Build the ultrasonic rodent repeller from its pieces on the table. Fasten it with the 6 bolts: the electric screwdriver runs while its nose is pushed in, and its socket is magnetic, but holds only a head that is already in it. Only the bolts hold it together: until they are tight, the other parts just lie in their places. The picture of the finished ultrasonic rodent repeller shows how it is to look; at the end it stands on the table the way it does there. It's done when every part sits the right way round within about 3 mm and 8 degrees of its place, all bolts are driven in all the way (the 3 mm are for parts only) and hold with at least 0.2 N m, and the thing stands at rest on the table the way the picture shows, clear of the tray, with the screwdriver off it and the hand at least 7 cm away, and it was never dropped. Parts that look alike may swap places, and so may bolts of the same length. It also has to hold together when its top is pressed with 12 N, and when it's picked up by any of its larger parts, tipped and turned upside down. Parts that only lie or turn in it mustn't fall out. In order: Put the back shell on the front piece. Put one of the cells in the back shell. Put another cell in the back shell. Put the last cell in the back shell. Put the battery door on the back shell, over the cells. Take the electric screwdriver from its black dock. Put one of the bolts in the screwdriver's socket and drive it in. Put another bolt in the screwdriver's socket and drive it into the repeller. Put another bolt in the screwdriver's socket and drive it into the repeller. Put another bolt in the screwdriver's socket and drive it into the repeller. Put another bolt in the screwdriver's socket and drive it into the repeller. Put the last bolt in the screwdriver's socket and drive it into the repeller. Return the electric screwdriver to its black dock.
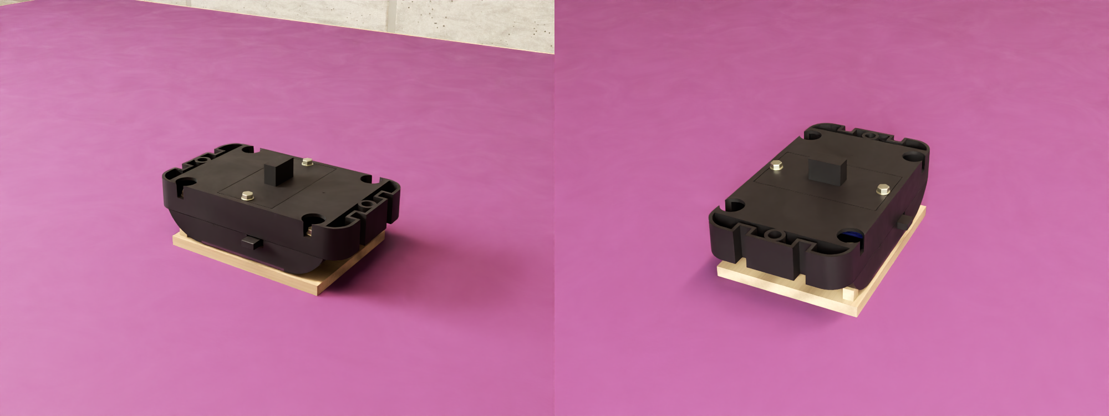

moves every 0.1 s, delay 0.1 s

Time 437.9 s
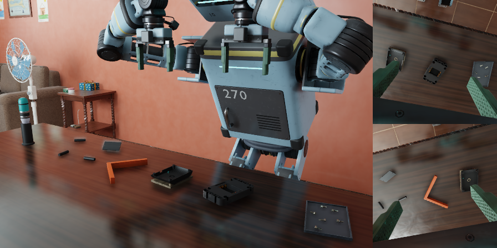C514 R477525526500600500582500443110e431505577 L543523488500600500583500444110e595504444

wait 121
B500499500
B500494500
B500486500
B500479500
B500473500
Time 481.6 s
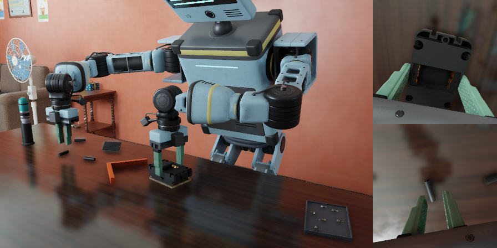C514 R392592542500600501589500454026e407527617 L489595485500600500569500572074e563542463

hold
hold
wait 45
L500499500
L500491500
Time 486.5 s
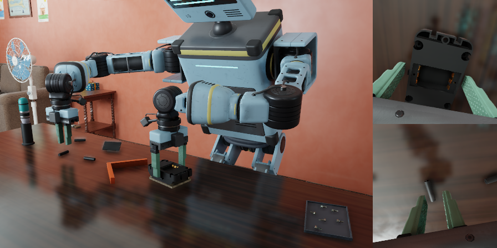C514 R392592542500600501589500454026e407527617 L489595485500600500569500572092e563542463

L500479500500500500460
L504466498500500500460
L510458496500500500460
L515455493500500500460
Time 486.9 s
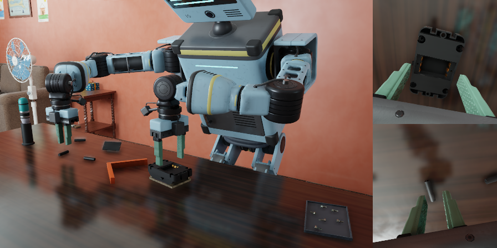C514 R391592542500600501589500454026e407527617 L490584484499600500569500572068e563538462

L518456492500500500463e514472491
L523460489e521466490
L530467486
L537477482501500499500
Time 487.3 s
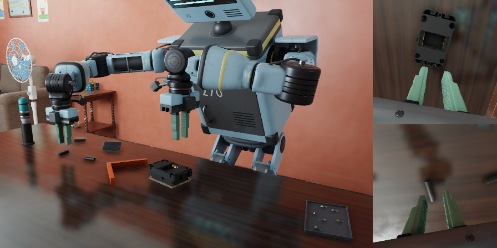C514 R391592542500600501589500454026e407527617 L499566480499600500569501572024e570526458

L541486479
L543489478
L542491480e545494497
L542493480
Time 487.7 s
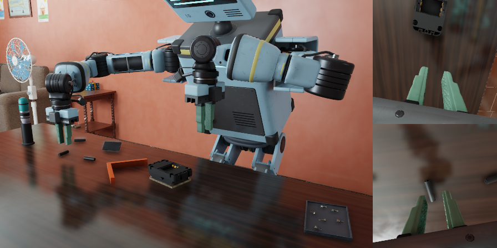C514 R392592542500600501589500454026e407527617 L516560471499600501569500572024e588522454

L543494479
L544494478
L544493478
L537494482
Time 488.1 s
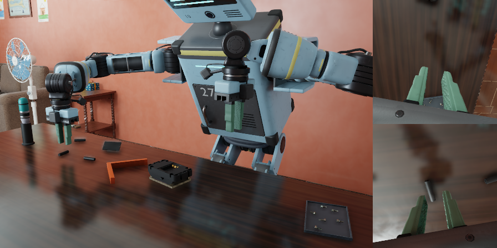C514 R392592542500600501589500454026e407527617 L535557462499600501569500572024e608521455

L527497487
L518499490
L512499493
L507499497
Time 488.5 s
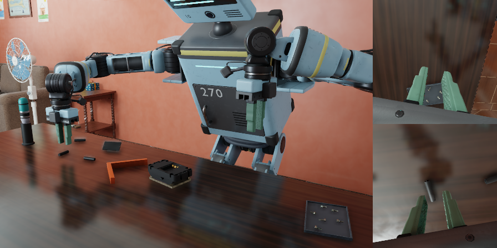C514 R392592542500600501589500454026e407527617 L546556456500600501569500572024e620521458

hold
L500500500
hold
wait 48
R499503500
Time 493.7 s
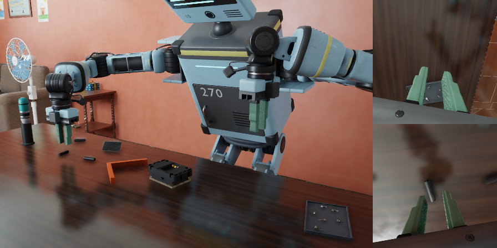C514 R392592542500600501589500454026e407527617 L547555456500600501569500572024e621521459

R497507501500499500500
R496513501500498500500
R494517501500497500500
R495517501
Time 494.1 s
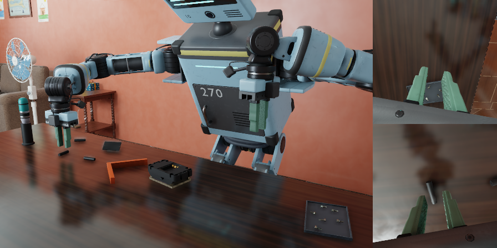C514 R390596543500600501590500456026e407528617 L547555456500600501569500572024e621521459

R497513501
R499508501
R500505500
R500503500
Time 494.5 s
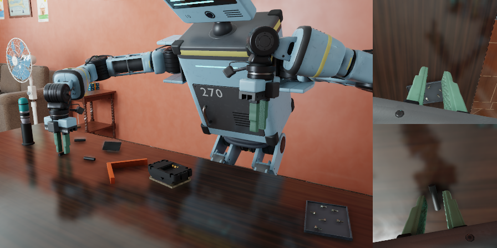C514 R389601543500600501590500457026e407530616 L547555456500600501569500572024e621521459

R500502500
hold
hold
hold
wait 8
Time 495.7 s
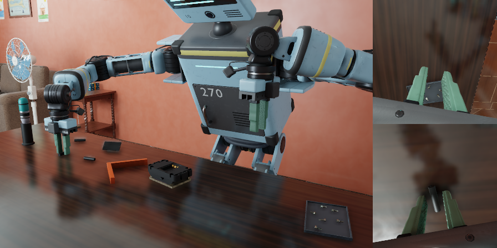C514 R389601543500600501590500457026e407530616 L547555456500600501569500572024e621521459

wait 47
R500500500500499500474
hold
hold
hold
hold
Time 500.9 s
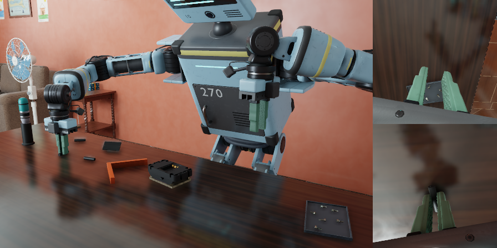C514 R389601543500600501590500457009e407530616 L547555456500600501569500572024e621521459

R502494499499505499500
R506485497499513498500
R510474494498522498500
R514467492498529497500
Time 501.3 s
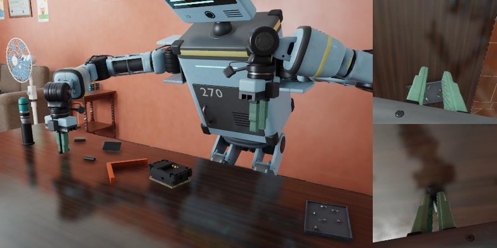C514 R390598542501600500586499449009e407530616 L547555456500600501569500572024e621521459

R521466488498533496500
R528471485499533495500e499490494
R530480483499533495500
R528490484499534495500
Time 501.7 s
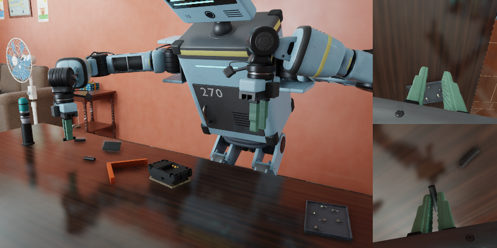C514 R399585537505600495555493417009e407526616 L547555456500600501569500572024e621521459

R529498484500535494500
R534500482500534493500 L500500500
R538500480500534493500
R539500478500534493500
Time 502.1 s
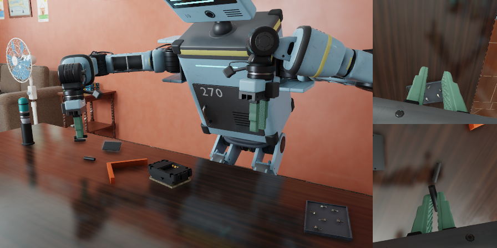C514 R412582530510599491506491401009e407526612 L547555456500600501569500572024e621521459

R539501477501535493500e501501480
R539500477502534492500
R540499477502534492500
R540500480502534492500
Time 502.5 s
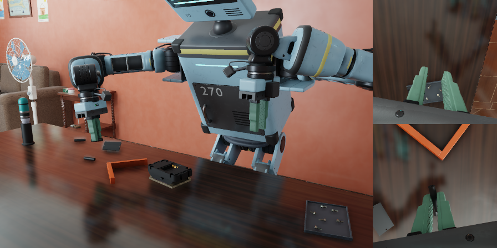C514 R428582520514598486456494410009e407527603 L547555456500600501569500572024e622520459

R539499479502534491500
R539500478503534491500e504503475
R538500478504534490500
R537499478504533490500
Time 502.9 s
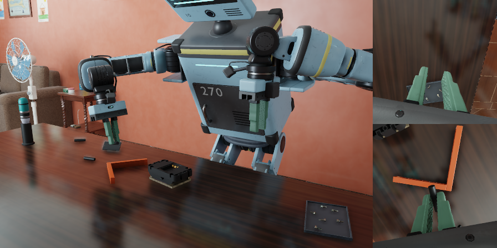C514 R445582510518597482418505443009e409529593 L547555456500600501569500572024e622520459

R538498478504534490500
R538499478505534489500
R538500477505533489500e511504472
R538501477505532489500
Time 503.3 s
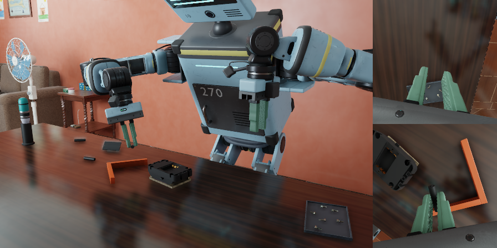C514 R461582501523595478403521489009e412532581 L547555456500600501569500572024e622521459

R538500477506533488500
R538500477506533488500
R535500480506531488500
R529501483506530488500
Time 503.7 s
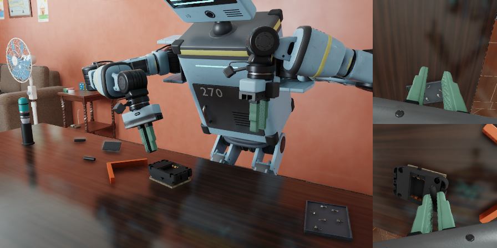C514 R478582491527593474414536537009e418535568 L547555456500600501569500572024e622521459

R522505487505522491500
R519512490
R515514493e509505489
R510513496
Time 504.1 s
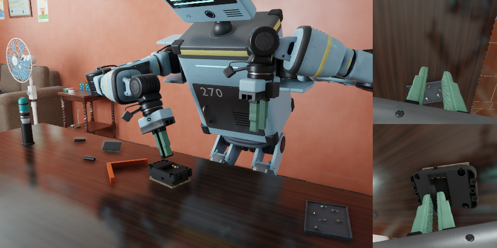C514 R488585485530591471435542563009e424539561 L547555456500600501569500572024e621521459

R505508498
hold
hold
hold
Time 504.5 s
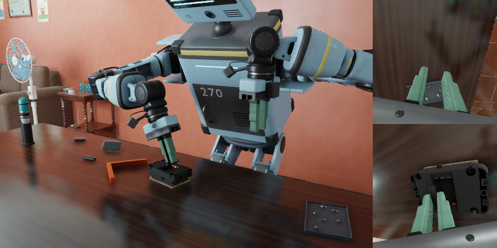C514 R491588483530591471434542563009e426540559 L547555456500600501569500572024e621521459

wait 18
R500502500
R500505499
R500506499
R500506500
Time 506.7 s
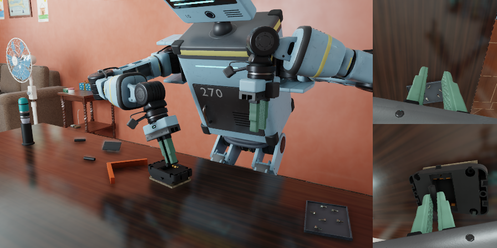C514 R491589483530591471434542563009e426540559 L547555456500600501569500572024e621521459

R500505500
R500505500
R500504500
R500504500
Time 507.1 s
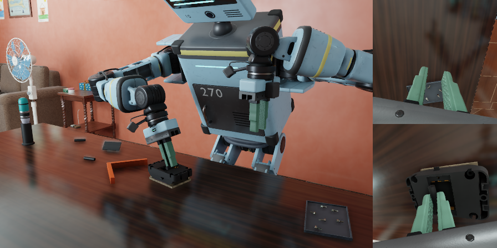C514 R491592483530591471434542563009e426542559 L547555456500600501569500572024e621521459

R500503500
R501503500
R501503500
R500504500
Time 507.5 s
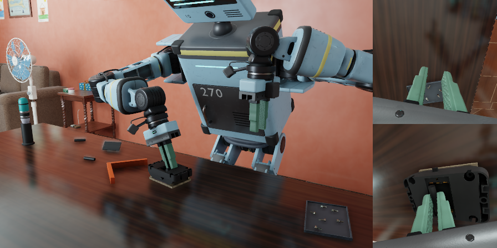C514 R491593483530591471434542563009e426542559 L547555456500600501569500572024e621521459

hold
R500500500
hold
hold
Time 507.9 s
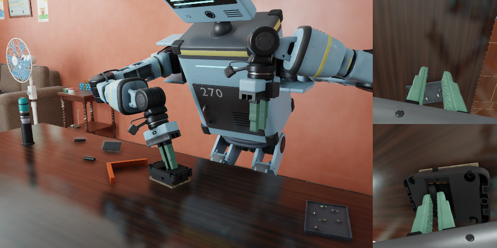C514 R491593483530591471434542563009e426543559 L547555456500600501569500572024e621521459

hold
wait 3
R500500501500500500514
R500500501500500500505
hold
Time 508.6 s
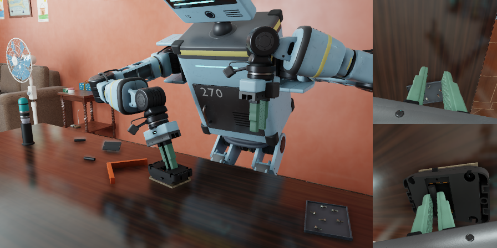C514 R491593483530591471434542563016e426542559 L547555456500600501569500572024e621521459

hold
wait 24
R498495501
R495486505
R488477511502503500512
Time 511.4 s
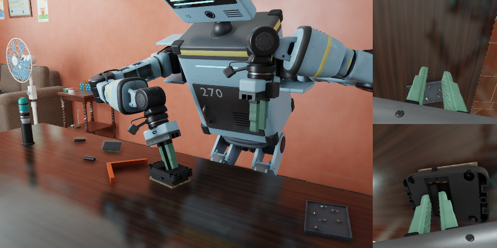C514 R491593484530591471434542563014e426542559 L547556456500600501569500572024e621521459

R479472518505509500500
R472473527509515500500
R471482537511519500500
R471491543511521500500
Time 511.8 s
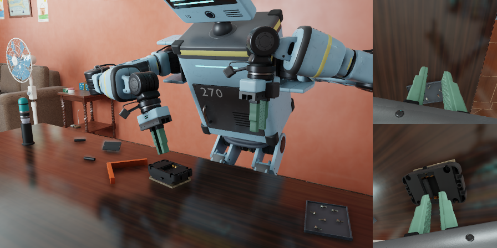C514 R483582491526593474443537573014e420536566 L547555456500600501569500572024e621521459

R472498547511520501500e481490535
R472500548510518502500
R471501549509518502500
R466501545509519502500
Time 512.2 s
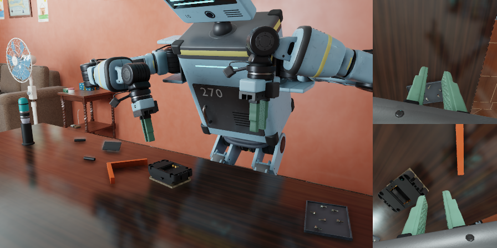C514 R471579511519596481467524591026e412532581 L547555456500600501569500572024e622521459

R458501536510521503500
R452501523509521503500e493490532
R447501510508520503500
R445502502508519504500
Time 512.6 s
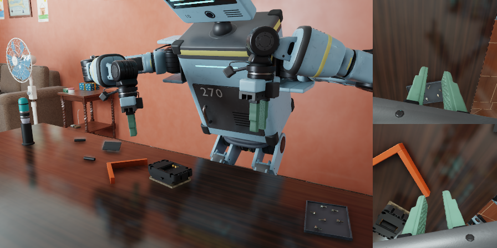C514 R454579526511599489495512599026e408529598 L547555456500600501569500572024e622521459

R445502499507519504500
R447506499506519504500
R450512500505518505500
R458518501504514504500
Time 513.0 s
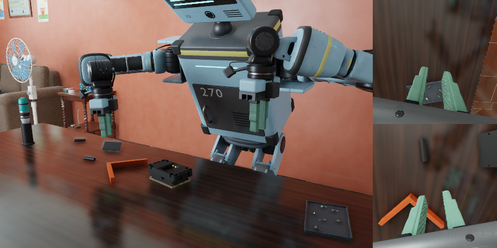C514 R431581527504600497523502597026e407528603 L547555456500600501569500572024e621521459

R474522502
R486521502
R495516502500500501500
R498509501
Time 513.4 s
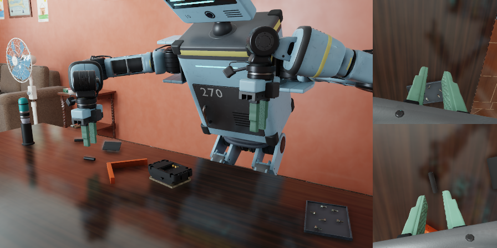C514 R418589528501600501535499594026e407530604 L547555456500600501569500572024e621521459

R500504500
hold
hold
hold
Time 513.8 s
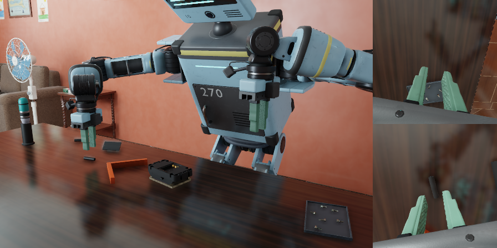C514 R418592528500600501535499594026e407531604 L547555456500600501569500572024e621521459

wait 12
R500502500
R499507501e500498501
R498512501
R496516501
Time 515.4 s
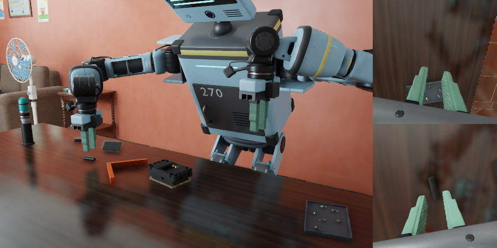C514 R418593528500600501535499594026e407531604 L547555456500600501569500572024e621521459

R497518501
R498514501
R500509500
R500506500
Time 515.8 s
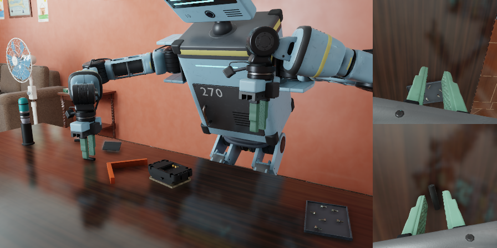C514 R417600529500600501535499594026e408533604 L547556456500600501569500572024e622521459

R500504500
R500502500
hold
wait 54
R500500500500499500474
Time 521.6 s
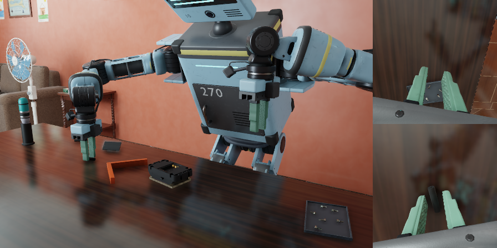C514 R417601529500600501535499594026e408534604 L547555456500600501569500572024e622521459

hold
hold
hold
R501498499
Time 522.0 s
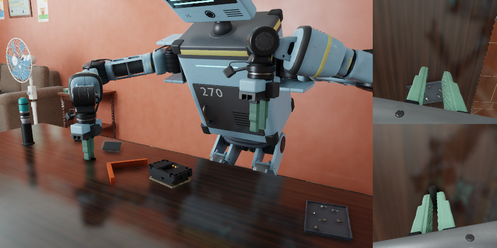C514 R417601529500600501534499594009e408534604 L547555456500600501569500572024e622521459

R504489498501496502500
R508478496502491503500
R514467491503487503500
R520463488505484503500
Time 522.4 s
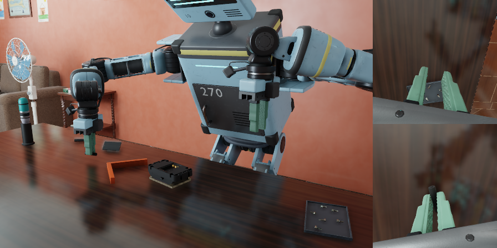C514 R419595528497600502526498596009e408532602 L547555456500600501569500572024e622521459

R527467484506481504500
R533478481507480504500e507488460
R538489479507481504500
R541497478507482503500
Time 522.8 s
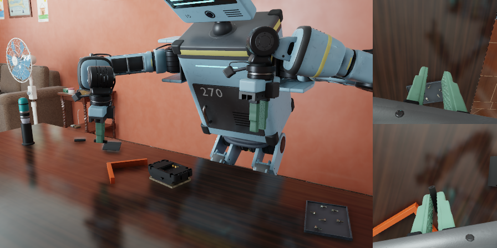C514 R431583520490599510499490600009e409527589 L547556456500600501569499572024e621521459

R542500477507483503500
R542501476507483502500e523496452
R541500476507483502500e526487453
R541500477507483502500e530485454
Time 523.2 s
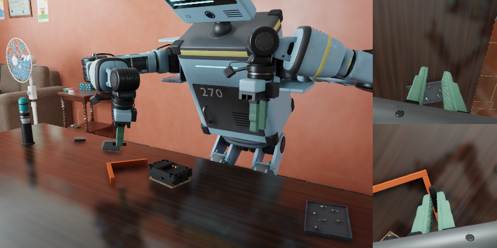C514 R449582510483597517474479594009e417526569 L547556456500600501569500572024e621521459

R542500477508483501500e535484456
R543500476508483501500e540485457
R543499475508484501500e545484459
R542499476509484500500e547489463
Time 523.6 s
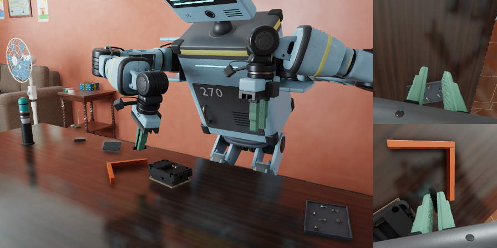C514 R467582499475594523452467581009e432519549 L547555456500600501569500572024e621520459

R540499477509483500500e550489467
R536504480509484500500
R527508484505491500500
R518514489
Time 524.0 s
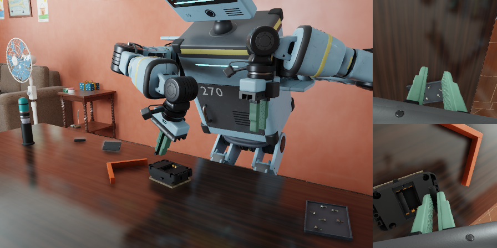C514 R483583490469590530435457563009e453516534 L547555456500600501569500572024e622520459

R509513494
R505509497
R502505499
hold
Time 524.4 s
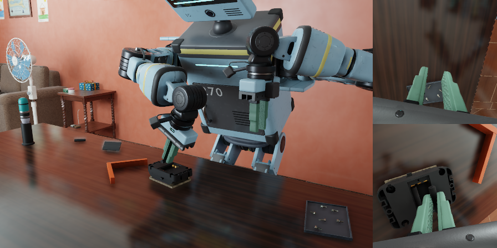C514 R487588487469590530435457563009e459520531 L547555456500600501569500572024e622520459

hold
hold
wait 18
R501501500
R501503500
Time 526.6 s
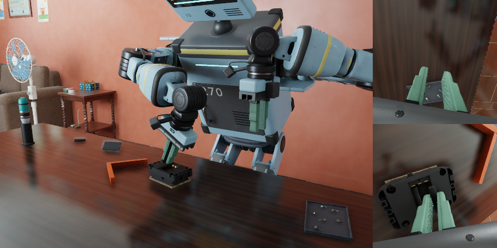C514 R487588487469590529435457563009e459520531 L547555456500600501569500572024e622520459

R501505500
R500506499
R500506499
R500505500
